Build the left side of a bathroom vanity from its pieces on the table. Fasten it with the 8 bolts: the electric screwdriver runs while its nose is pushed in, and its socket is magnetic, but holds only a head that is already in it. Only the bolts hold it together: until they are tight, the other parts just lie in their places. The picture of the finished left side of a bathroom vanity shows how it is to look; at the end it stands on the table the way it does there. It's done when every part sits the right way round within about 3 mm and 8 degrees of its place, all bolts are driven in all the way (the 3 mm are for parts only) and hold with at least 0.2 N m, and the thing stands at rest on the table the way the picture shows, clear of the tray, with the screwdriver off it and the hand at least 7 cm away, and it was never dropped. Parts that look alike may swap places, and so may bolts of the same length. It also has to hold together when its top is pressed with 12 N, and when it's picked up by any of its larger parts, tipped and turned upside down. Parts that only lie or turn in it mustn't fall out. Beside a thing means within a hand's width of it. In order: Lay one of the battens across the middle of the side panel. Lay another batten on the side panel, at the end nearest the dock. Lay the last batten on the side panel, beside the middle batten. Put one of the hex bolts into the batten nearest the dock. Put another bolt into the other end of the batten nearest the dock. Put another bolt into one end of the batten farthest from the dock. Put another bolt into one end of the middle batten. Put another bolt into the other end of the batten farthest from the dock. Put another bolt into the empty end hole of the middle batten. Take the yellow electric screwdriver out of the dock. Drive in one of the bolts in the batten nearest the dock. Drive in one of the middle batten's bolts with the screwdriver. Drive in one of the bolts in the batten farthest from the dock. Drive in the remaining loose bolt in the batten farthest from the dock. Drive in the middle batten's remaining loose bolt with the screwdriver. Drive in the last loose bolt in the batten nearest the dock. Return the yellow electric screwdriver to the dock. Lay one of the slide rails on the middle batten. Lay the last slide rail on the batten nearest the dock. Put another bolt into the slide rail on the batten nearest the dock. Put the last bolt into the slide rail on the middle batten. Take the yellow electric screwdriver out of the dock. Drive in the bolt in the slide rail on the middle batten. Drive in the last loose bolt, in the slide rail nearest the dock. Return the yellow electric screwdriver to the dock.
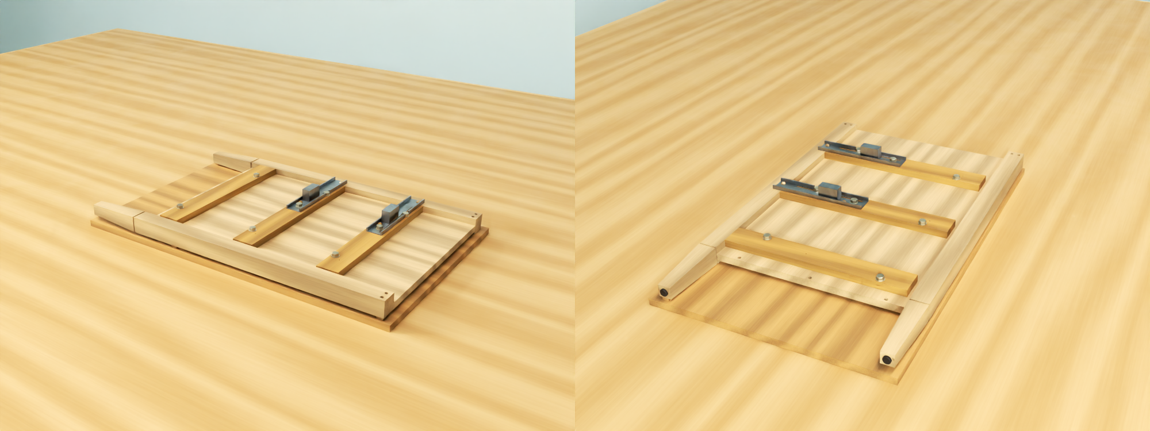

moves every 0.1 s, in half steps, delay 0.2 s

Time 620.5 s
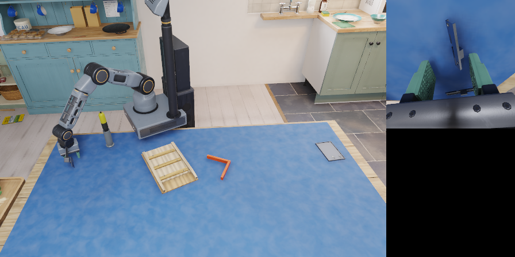C538 R328762531494599512410499457052e374657572

R499516502492500497500
hold
hold
hold
hold
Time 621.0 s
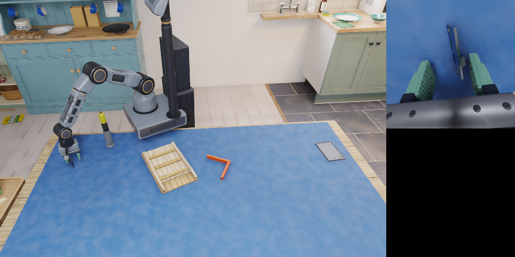C538 R328765531499600501410499456052e372657574

hold
R500504500
R501512498
R501514498
R501512498
R503508500
R508506503
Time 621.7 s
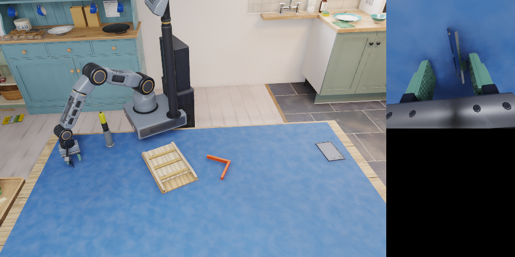C538 R328768531499600501410500456052e371659574

R509500505
R508496503
R508494503
R508494503
R506494505
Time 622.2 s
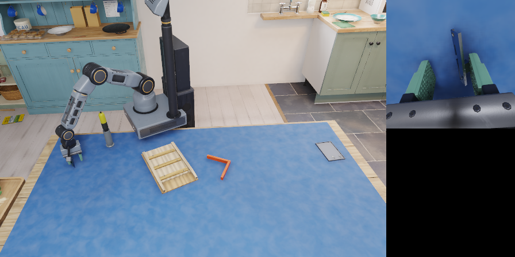C538 R330768531499600501410500456052e372658573

R506494505
R508494503
R508494503
R508496503
R508496503
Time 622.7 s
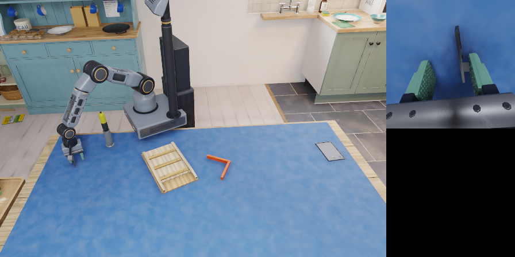C538 R332767532499600501410499456052e373656574

R508496503
R508496506
R506494505504500501500
R500490503511500506500
R497484500518500509500
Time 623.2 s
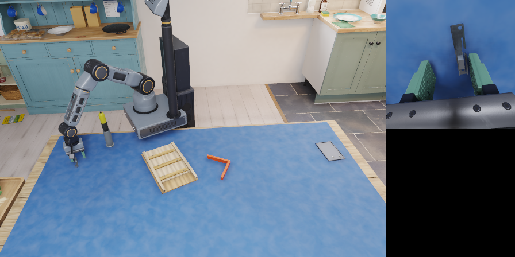C538 R334766533499600501410500456052e374654575

R496476499526500513500
R494474501530500514500
R493476502527500514500
R495480503523500510500
R498484503517500508500
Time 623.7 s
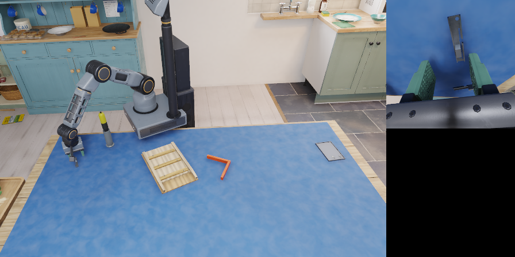C538 R333760534489597521410500456052e378654572

R499490502511500506500
R499496502
hold
hold
hold
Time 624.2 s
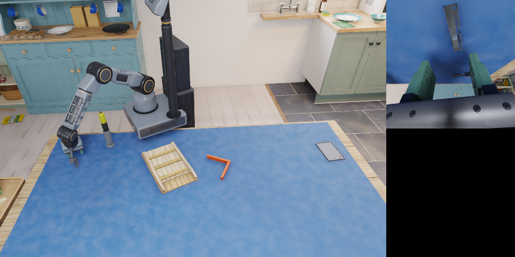C538 R332757534484594532410499456052e379655570

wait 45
R498500499497500498474
R498504496489500494500
R497510495480500489500
R495516493473500486500
R493518492468500485500
R493520492468500485500
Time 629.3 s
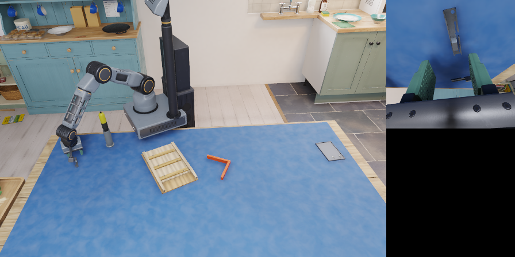C538 R332758533488596524410500456047e378655571

R497524495474498487500
R497530498485500493500
R498528499492500497500
R498522499
R498514499
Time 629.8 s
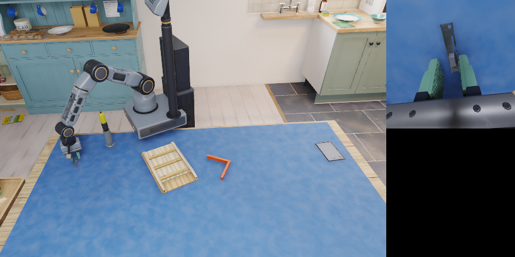C538 R331765532499600502410500456026e373655575

hold
hold
R502500501500500500474
hold
hold
hold
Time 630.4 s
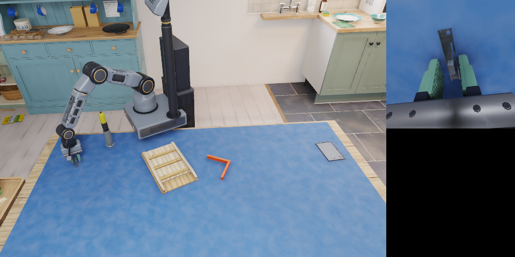C538 R331768532500600500410500456026e372657574

hold
hold
hold
hold
hold
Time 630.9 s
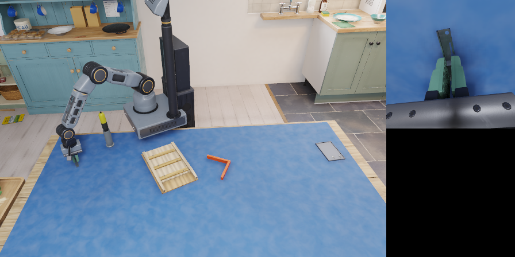C538 R331768532500600500410500456007e372657574

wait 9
R500492500
R498478499
R507462498502504501500
R522448497503508502500
R545444495508516503500
R566444491512524504500
R584454490516532505500
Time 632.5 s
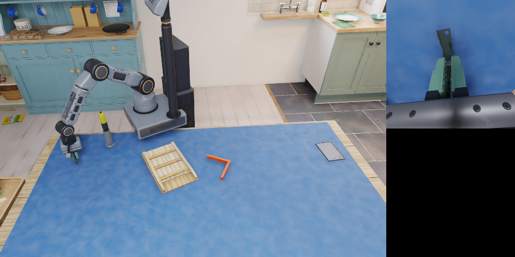C538 R333761531499600501409499458007e375652576

R597466487518536504500
R602476487516536502500
R602482487514538501500
R604486485514538498500
R605488483512538497500
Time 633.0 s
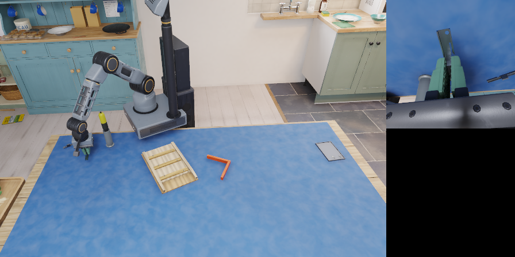C538 R355750528496599515401499485007e390643574

R605492486510540497500
R606492489507540498500
R604494488504540498500
R604498485501540498500
R606500485498540499500
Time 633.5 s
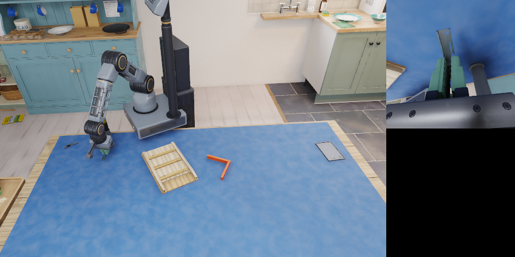C538 R382746524503597524402498521007e401641572

R611498486496538499500
R612500487493538502500
R610504487492540504500
R608508486491540505500
R606508485489538507500
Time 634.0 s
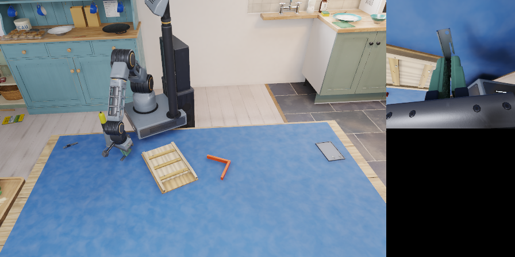C538 R410746520510598519416498554007e413639572

R604512485489536507500
R595516486491534508500
R582520486491532508500
R571522487493528509500
R556528491495522506500
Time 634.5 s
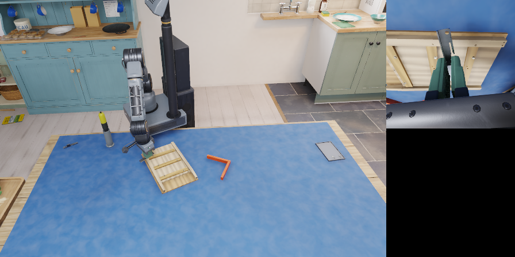C538 R438749516507599508439498579007e426639572

R542532492496514505500
R525534497498508503500
R513528500497504500500
R504520501498502499500
hold
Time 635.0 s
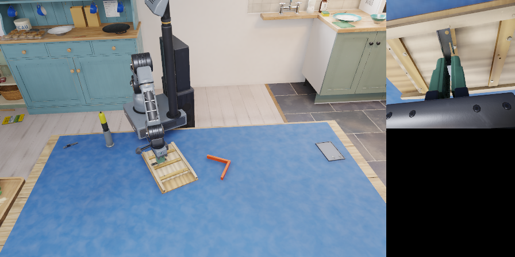C538 R451756514502600502454499589007e434644568

hold
hold
hold
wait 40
R499504502499500502500
R499510502498502503500
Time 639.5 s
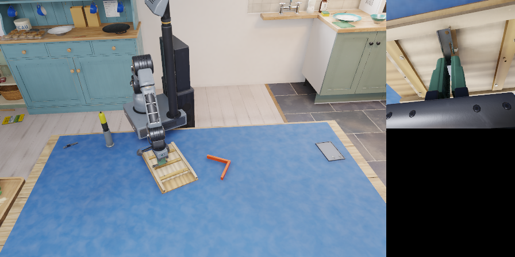C538 R452759514502600502454500589007e435645567

R499512502
R499508502499500502500
R499506502499500502500
R500506503
R500508503
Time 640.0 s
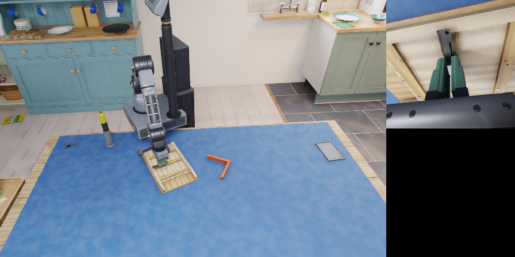C538 R452761514501600500455500589007e435646566

R500508500
hold
R504502498
R504500501
hold
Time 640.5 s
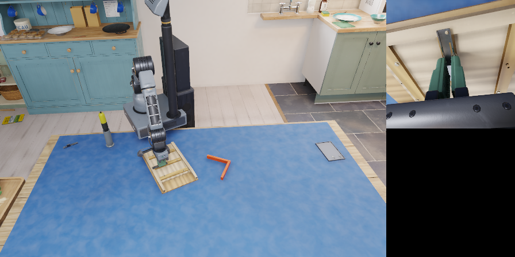C538 R451763514500600500455500589007e436647565

R503500502
R500500503
hold
hold
R500500500
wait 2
R501498498
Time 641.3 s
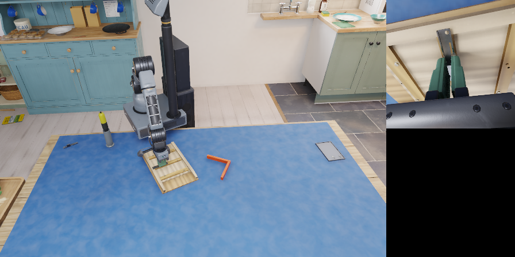C538 R452763514500600500455500589007e436646566

R500498500
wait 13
R499500502500500500514
R499500502500500500513
hold
hold
R500500500
hold
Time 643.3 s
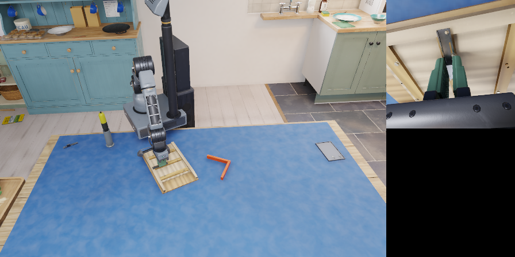C538 R452762515500600500455500589014e436646566

R500494500
R501484498
R506476502500500500536
R513474506
R515480510
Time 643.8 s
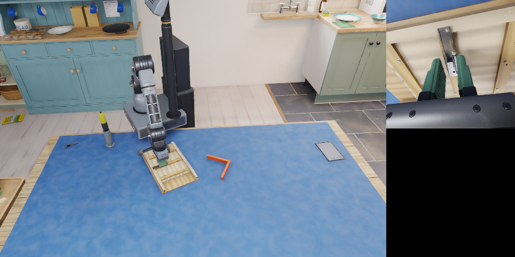C538 R452760514500600500455500589020e436646566

R515486510
R509492507
hold
hold
hold
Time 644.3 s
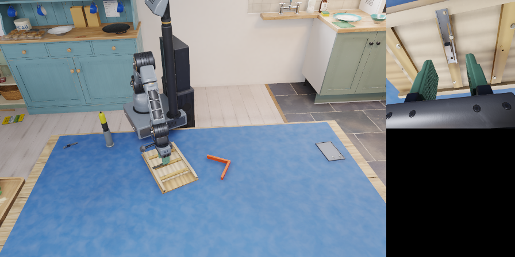C538 R455756516500600500455500589048e436643570

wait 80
R497494495500500500508
R487486487
R472478480
R455476480500498500500
R437476483500496500500
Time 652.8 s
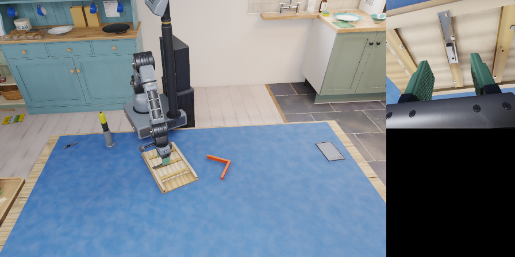C538 R454755515500600500455500589056e436642570

R423476490500496500500
R411480496500496500500
R401484503502494501500
R397486511502494501500
R401488519500494500500
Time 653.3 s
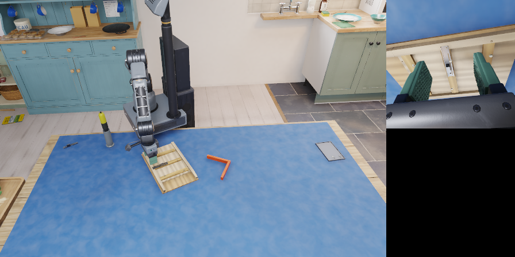C538 R436749512501600500452500588064e427639571

R404490521499496502500
R406492522499496502500
R404494521502496501500
R400496523502496501500
R398498526501496498500
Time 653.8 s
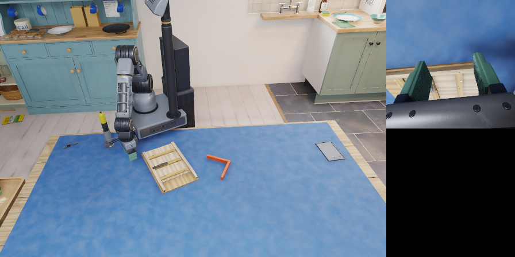C538 R410746517500600500448500586064e415635576

R398496532502496497500
R400496533504496495500
R403498533504498495500
R407500534505498494500
R409500535507498491500
